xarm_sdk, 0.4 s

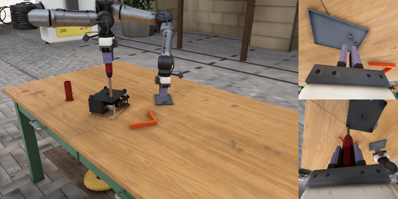R 551 -19 1062, 0 1 -100, -79 61 1, 30. L 536 304 816, -3 -5 -100, 91 -41 0, 11. Base. Camera 1633 -539 1363, -76 52 -39, 57 82 -2
right.set_servo_cartesian([550.7, -19.5, 1061.6, 179.6, 0.3, -127.4])
right.set_gripper_position(272)
left.set_servo_cartesian([536.0, 304.4, 815.9, -179.8, 3.4, 65.9])
left.set_gripper_position(99)
base.move(0.0, 0.0, 0.0)

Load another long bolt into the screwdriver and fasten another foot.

right.set_servo_cartesian([551.5, -18.7, 1066.6, 179.6, 0.0, -127.4])
right.set_gripper_position(4)
left.set_servo_cartesian([535.9, 304.3, 815.8, -179.8, 3.4, 65.9])
base.move(0.0, -0.2, 0.0)
